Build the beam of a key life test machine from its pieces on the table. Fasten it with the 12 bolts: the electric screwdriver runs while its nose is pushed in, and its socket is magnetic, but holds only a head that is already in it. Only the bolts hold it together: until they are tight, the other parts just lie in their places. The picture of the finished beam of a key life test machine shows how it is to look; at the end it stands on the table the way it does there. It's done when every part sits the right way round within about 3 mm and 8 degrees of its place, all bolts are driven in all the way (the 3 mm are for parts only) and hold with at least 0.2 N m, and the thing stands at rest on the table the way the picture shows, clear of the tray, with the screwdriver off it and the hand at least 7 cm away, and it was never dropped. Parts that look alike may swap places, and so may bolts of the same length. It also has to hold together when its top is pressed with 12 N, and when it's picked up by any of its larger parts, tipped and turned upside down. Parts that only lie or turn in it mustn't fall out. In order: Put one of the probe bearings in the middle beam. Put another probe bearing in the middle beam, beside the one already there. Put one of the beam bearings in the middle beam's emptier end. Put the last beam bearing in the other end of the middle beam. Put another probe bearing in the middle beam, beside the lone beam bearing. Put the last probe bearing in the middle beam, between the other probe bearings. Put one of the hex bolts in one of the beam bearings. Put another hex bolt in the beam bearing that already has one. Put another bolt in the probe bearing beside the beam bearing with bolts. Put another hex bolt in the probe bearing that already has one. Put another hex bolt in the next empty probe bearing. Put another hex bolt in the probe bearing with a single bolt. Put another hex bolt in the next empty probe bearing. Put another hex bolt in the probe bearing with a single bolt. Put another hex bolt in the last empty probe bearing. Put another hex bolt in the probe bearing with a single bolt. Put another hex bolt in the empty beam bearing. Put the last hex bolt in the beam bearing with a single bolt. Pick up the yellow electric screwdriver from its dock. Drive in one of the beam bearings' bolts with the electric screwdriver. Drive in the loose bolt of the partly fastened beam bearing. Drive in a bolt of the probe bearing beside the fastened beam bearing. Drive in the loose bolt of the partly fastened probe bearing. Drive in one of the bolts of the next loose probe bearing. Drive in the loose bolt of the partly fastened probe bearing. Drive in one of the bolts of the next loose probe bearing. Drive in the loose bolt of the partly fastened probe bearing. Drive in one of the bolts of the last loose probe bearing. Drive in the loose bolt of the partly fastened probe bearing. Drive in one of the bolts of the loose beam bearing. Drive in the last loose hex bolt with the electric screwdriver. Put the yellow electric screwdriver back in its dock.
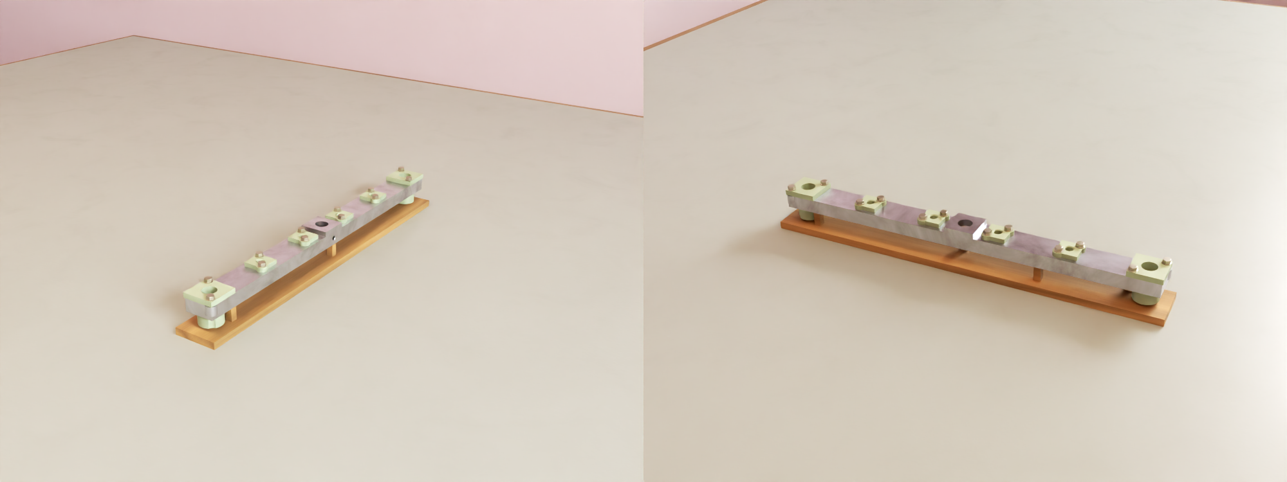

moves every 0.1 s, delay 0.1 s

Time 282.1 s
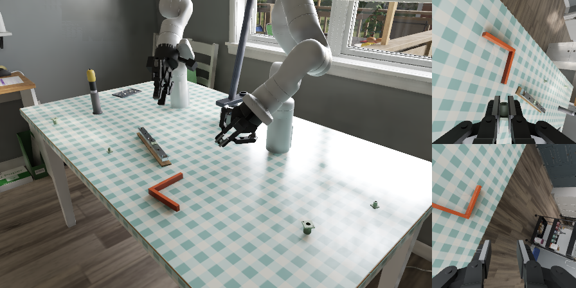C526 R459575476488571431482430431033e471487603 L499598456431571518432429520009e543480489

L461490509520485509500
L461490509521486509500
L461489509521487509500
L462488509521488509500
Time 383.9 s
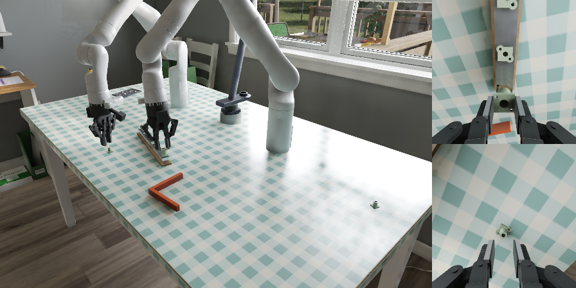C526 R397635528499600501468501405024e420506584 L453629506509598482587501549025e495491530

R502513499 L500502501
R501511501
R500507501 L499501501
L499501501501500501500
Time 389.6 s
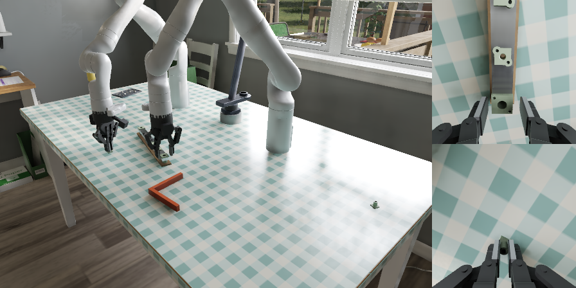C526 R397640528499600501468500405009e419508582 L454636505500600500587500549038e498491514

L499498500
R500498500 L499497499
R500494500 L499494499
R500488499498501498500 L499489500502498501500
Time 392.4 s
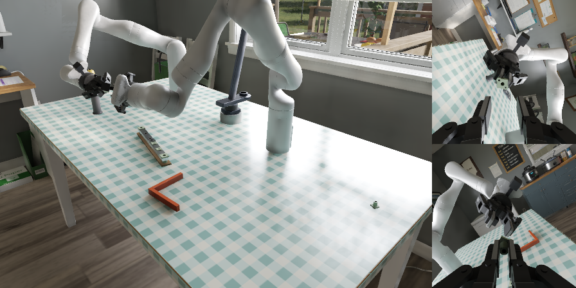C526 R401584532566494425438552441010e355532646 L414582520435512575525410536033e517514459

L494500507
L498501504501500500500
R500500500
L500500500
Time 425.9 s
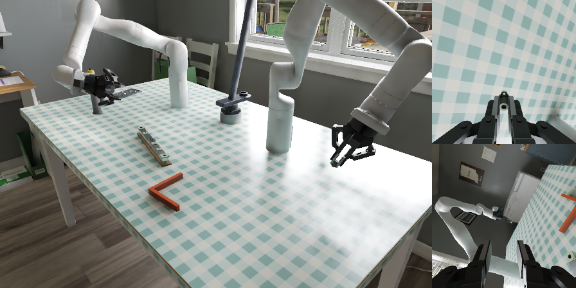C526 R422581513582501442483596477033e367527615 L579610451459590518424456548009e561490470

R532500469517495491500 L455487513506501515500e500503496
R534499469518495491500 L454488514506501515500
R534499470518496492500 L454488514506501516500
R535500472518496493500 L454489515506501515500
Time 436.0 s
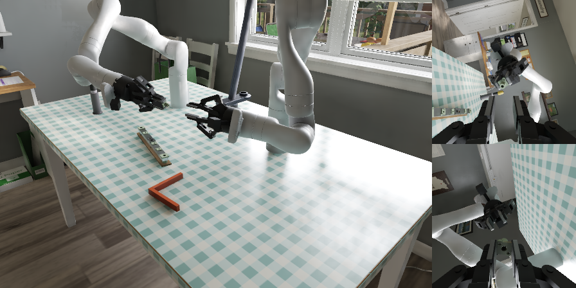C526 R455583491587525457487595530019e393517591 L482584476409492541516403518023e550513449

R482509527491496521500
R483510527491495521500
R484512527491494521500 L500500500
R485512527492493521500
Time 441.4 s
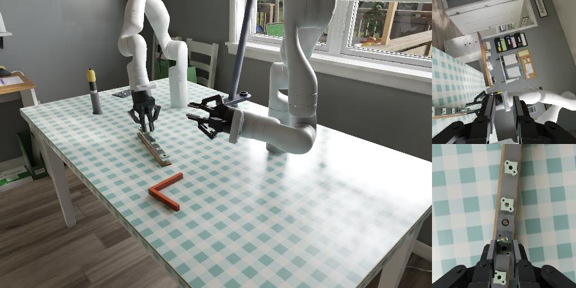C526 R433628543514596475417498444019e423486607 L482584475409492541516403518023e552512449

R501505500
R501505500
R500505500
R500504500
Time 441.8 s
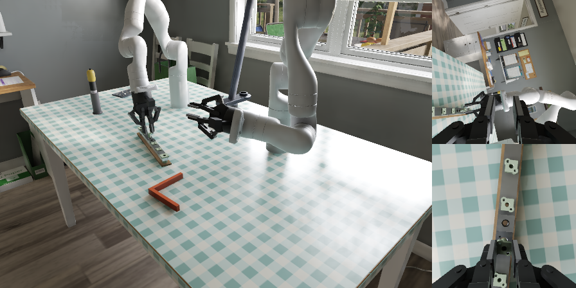C526 R433630543514596475417498444019e423488605 L482584475409492541516403518023e552512449

R500503501
hold
R499501501501500501500
R499501501
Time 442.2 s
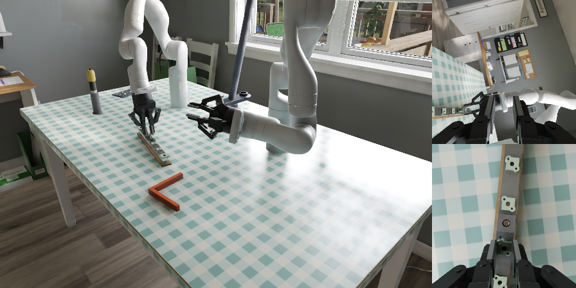C526 R433631544514596475417498444019e423488605 L482584475409492541516403518023e552512449

R500501500505500502500
R501501499509500505500
R502501498513499507500
R502501497514500508500
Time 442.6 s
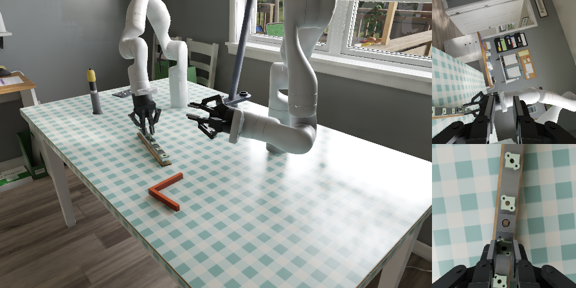C526 R434632543510598484418499443019e433489599 L482584475409492541516403518023e552512449

R501501497512500507500
R501501498509500506500
R501501498506500504500
hold
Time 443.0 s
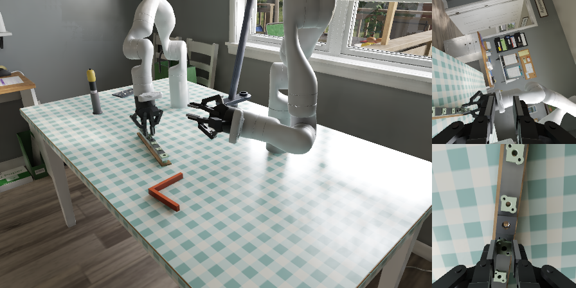C526 R434632542501600500418501443019e443492592 L482584475409492541516403518023e552512449

hold
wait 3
R500500499
R500502499e503502498
R501504499
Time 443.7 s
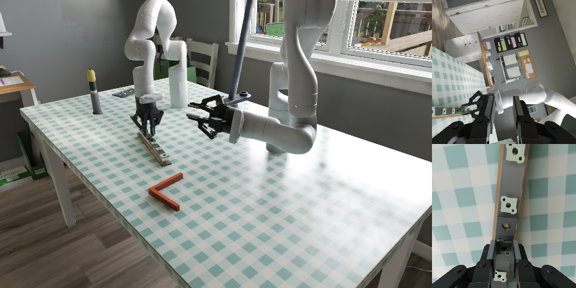C526 R434632542500600501418501443019e443493592 L482584475409492541516403518023e552512449

R501504499
hold
R501502499
R501502499
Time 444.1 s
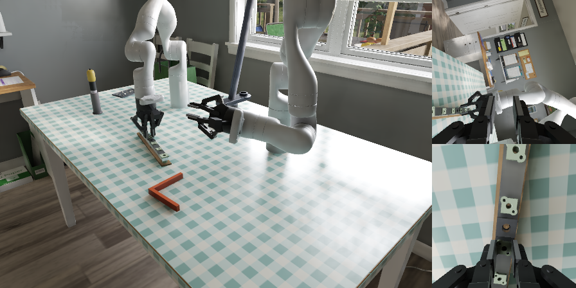C526 R434633542500600501418501443019e444493591 L482584475409492541516403518023e552512449

R501503500
hold
hold
hold
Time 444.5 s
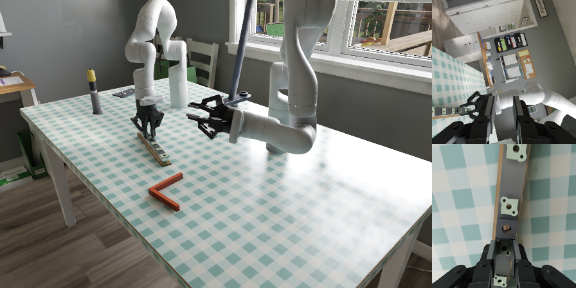C526 R434634542500600501418500443019e444494590 L482584475409492541516403518023e552512449

hold
hold
hold
hold
R500501500
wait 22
R500500500500500500514
hold
hold
hold
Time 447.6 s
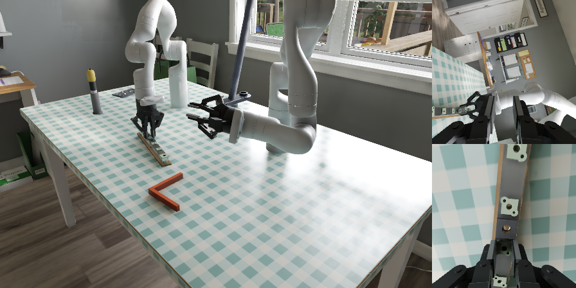C526 R434634542500600501418501443026e444494590 L482584475409492541516403518023e552512449

hold
R500498500
R500496500
R497490500500502500500
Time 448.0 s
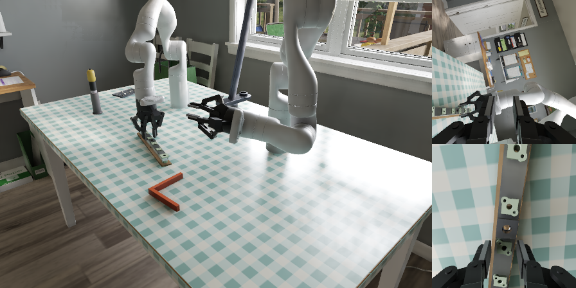C526 R434634542500600501418501443033e444493591 L482584475409492541516403518023e552512449

R493484502500504500476
R487476505500508500500
R481471510500512500500
R475471516500516500500
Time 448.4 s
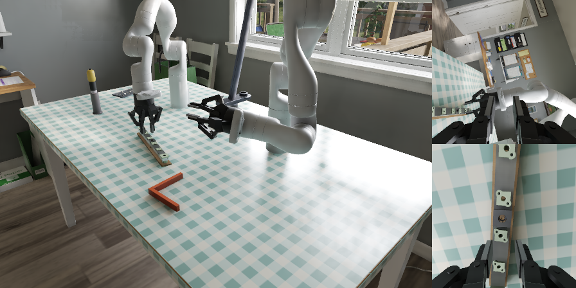C526 R431626543500600501413501450008e443489597 L482584475409492541516403518023e552513449

R473474522500519500500
R473480530501521499500
R473483535501521500500
R474488539500521500500
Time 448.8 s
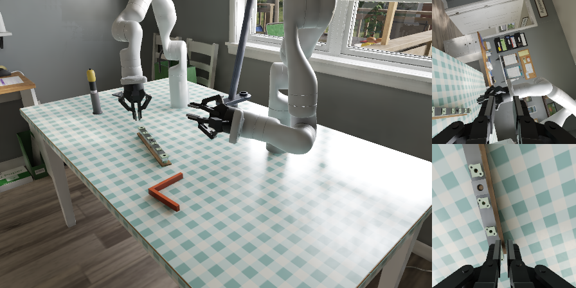C526 R419616554501600501403501477007e441482608 L482584475409492541516403518023e552513449

R476490541500520500500
R476492544500520500500
R478493545501520500500e502490524
R479494546501521500500
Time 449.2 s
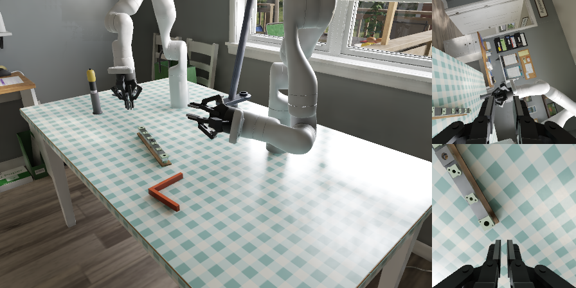C526 R409612572501600500400501507007e440477620 L482584475409492541517403518023e552513449

R481495545500521500500
R480495544500521501500
R480496544501520501500
R481497545501520500500
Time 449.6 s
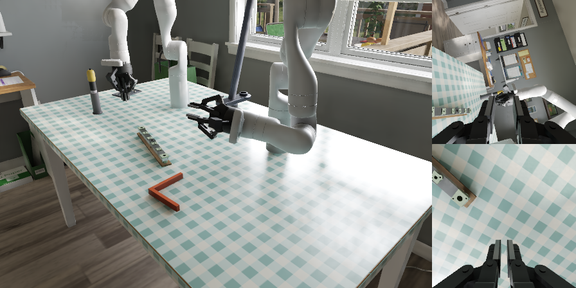C526 R400609591501600500407501537007e440473630 L482584475409492541517403518023e552513449

R482499547501521500500
R483499547500521500500
R484498547500520500500
R484498548501520500500
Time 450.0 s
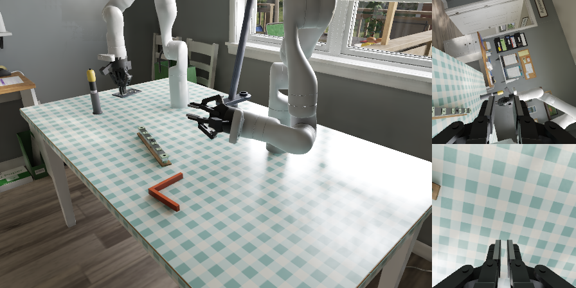C526 R393609610501600499422501563007e439471638 L482584475409492541516403518023e552513449

R484500548501520500500
R484502547501521501500
R485503547501521501500
R486503547501520500500
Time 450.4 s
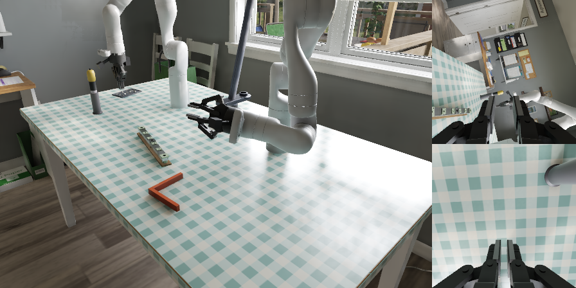C526 R386609630501600500445501584007e437471642 L482584475409492541516403518023e552513449

R486503548500520500500
R487504548500521500500e485503497
R489505547501521500500
R489506547501520500500
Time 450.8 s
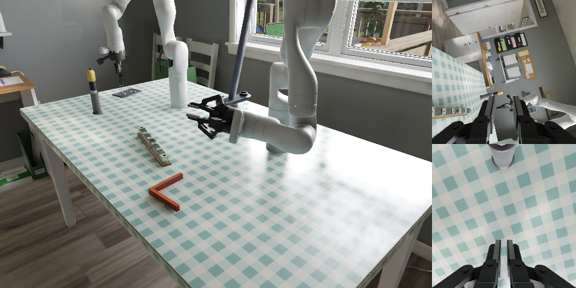C526 R381610651501600499473501596007e430472642 L482584475409492541516403518023e552513449

R489507548501520500500
R490507548500521501500
R491508548500521501500
R493510548500520500500
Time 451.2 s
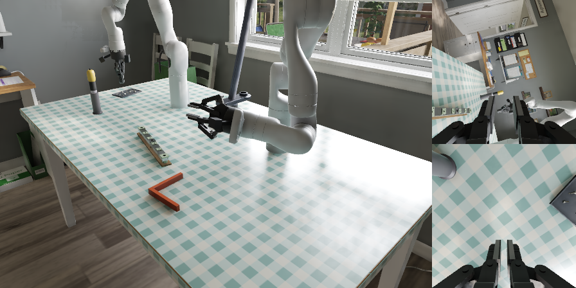C526 R376613671500600499503501600007e418475644 L482584475409492541516403518023e552513449

R494512548501520500500
R497516547501521500500
R501520546500521500500
R504522541500519501500
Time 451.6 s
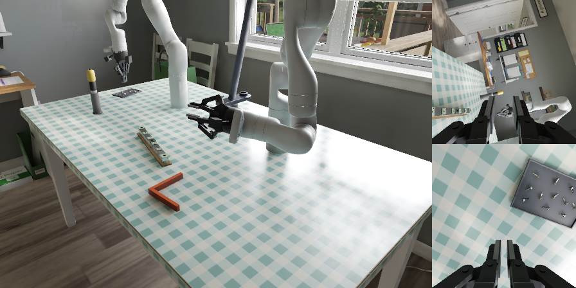C526 R374619691501600500533500594007e402481650 L482584475409492541516403518023e552513449

R505523535500517501500
R504521527500514500500
R504518521501510500500e479514516
R502514512501506501500
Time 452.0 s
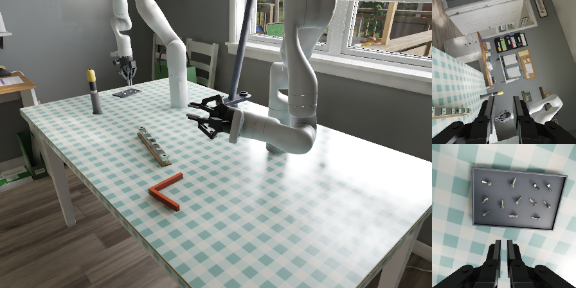C526 R376628704501600499552500585007e392487658 L482584475409492541516403518023e552513449

R502510506500503501500
R500505502
R500501500500501500500
hold
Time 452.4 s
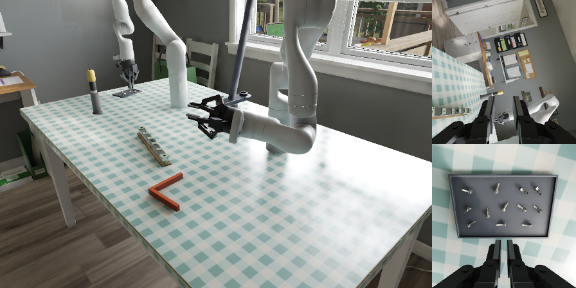C526 R377632708500600499557501582007e388490662 L482584475409492541516403518023e552513449

hold
hold
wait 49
R499501502500498500500
R498502506499495498500
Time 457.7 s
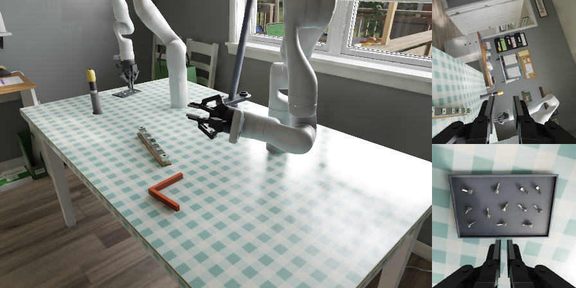C526 R377632707500600499558500582007e388490662 L482584475409492541516403518023e552512449

R498503510499491495500
R497504514498486493500
R496504517498483492500
R496505519498482491500
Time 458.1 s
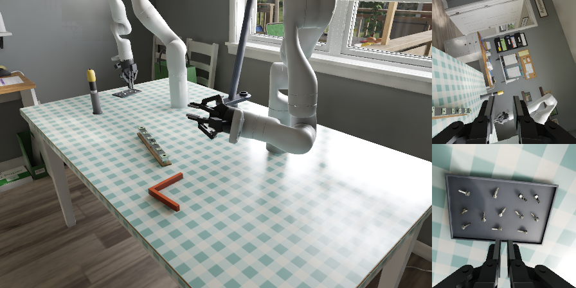C526 R375634712508600498544498590007e382495665 L482584475409492541516403518023e552512449

R496506518497481491500
R496506519497481491500
R495505519498482492500
R495504518498482492500e483520505
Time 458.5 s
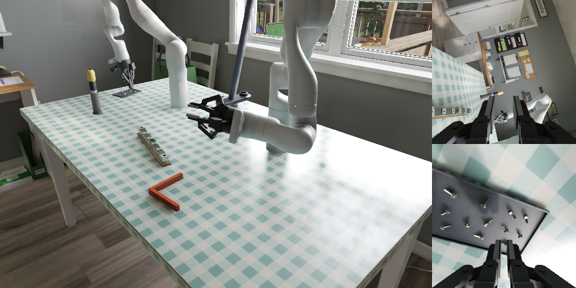C526 R374636720521598499517498599007e374503669 L482584475409492541516403518023e552513449

R496504517498483492500
R496505514498486493500
R497505510499490495500
R499506505
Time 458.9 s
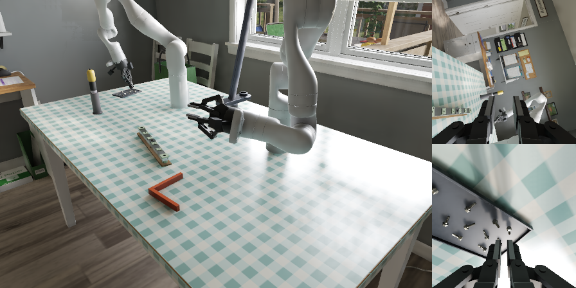C526 R372637727531595502494500600007e369510671 L482584475409492541516403518023e552512449

R499507501
R500506500500500500500
R500505499
R500504500
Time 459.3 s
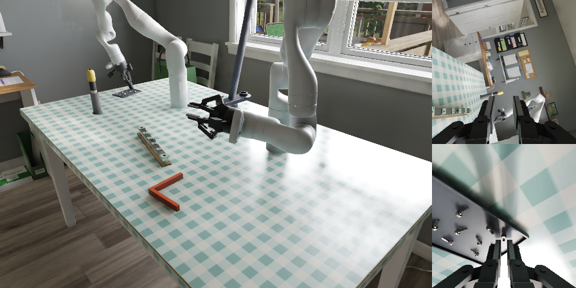C526 R372640727533594502492500600007e368511672 L482584475409492541516403518023e552512449

R500503500
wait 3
R500503500500500500495
hold
hold
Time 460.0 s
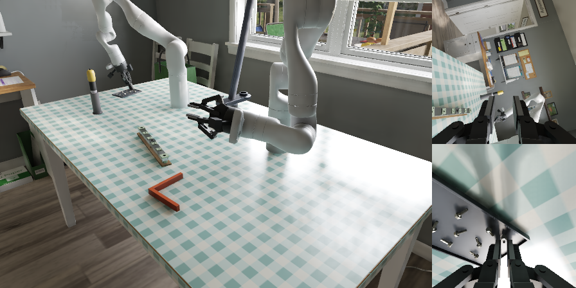C526 R372640727533595502492501600007e368511672 L482584475409492541516403518023e552512449

hold
hold
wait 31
L500500500500500500492
R500500499 L498500503501501499500
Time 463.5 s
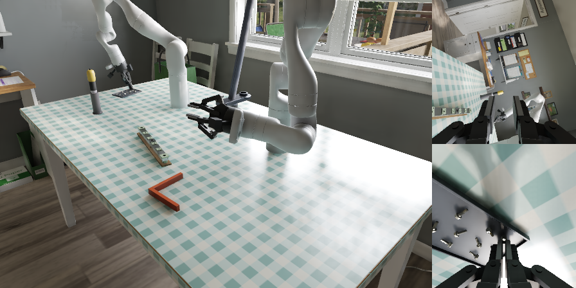C526 R372640727532595502492501600002e368511672 L482584475409492541516403518023e552512449

R500496499 L495501507502501497500
R501487498499497500500 L489501514505503494500
R501478497498494500500 L484502520508504491500
R501470493497491499500 L477502528511505487500
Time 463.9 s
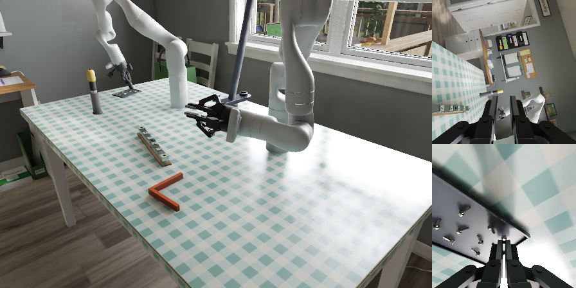C526 R372637727532595502489501599002e371507671 L479584480410495544511401512015e547510451

R503465488495488498500 L473501533512506484500
R503462483494486498500 L471501536513506483500
R504463479493485498500 L471501536513505482500e466478532
R504466474493484497500 L472500535512505482500
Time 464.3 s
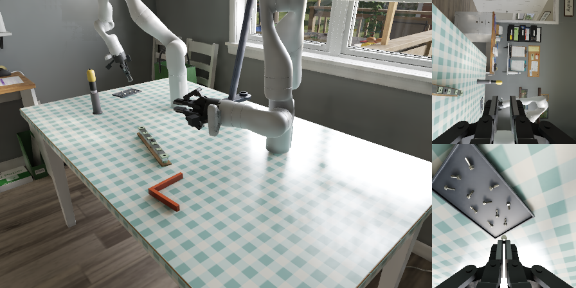C526 R373622721533594501471509595002e380497667 L467585493414506551489401493015e534501462

R506470471494484497500 L474499534511504483500
R506475468494485498500 L476499533510503483500
R506478467494486498500e521483483 L476499531510503484500
R506480467493487498500 L476499528509502484500
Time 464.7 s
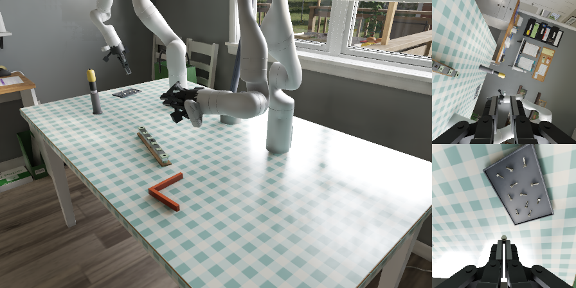C526 R375610709535594501450518585002e391488660 L456585508421518558464409479015e524493476

R506483466494487498500 L477499527508501485500
R506486468494488498500 L477498527507501485500
R505489468494488498500 L477499525507501485500
R505490468494488499500 L478500525507501485500
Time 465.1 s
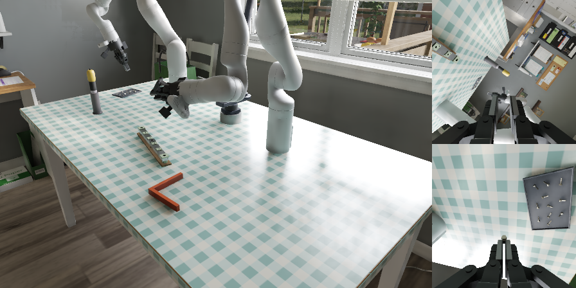C526 R378603695538593500436526572002e399482655 L446585519427527563444423469015e520488488

R505491467495488499500 L479501526507500485500
R506492468495488499500 L479501526506500486500
R505493469494489499500 L480500525506499486500
R505494469494489499500 L480500523506499486500e491495523
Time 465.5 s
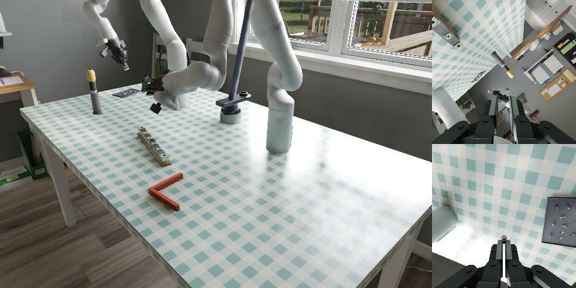C526 R380599681539592500425532557002e406479652 L437585530435535567429440462015e516486497

R505495469494489499500 L480499523505499486500
R506495469494489499500 L481501523505499485500
R506496469494489499500 L481501524505499485500e488499524
R506496469495489499500 L481502525505499486500e483501530
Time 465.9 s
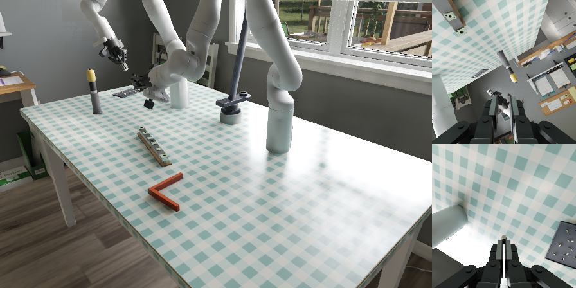C526 R382597668540592498417537542002e412477650 L429585540442542570419460457015e511485506

R506497469495489499500 L481502525504498486500e483501530
R505498470494489499500 L482503525504498486500
R504499470494490499500 L482503525504498486500
R504499470494490499500 L483504525503497486500
